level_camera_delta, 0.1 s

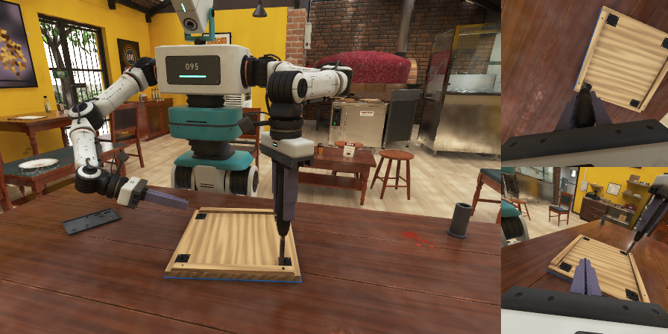R -193 354 726, 92 35 15, 20 -12 -97, 2. L 75 277 542, 2 100 1, -43 1 90, 30. Base. Camera 440, 0 31 95, 100 -1 0

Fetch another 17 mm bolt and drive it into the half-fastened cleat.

R535507496512504488499 L500500499500500500470 B500500500
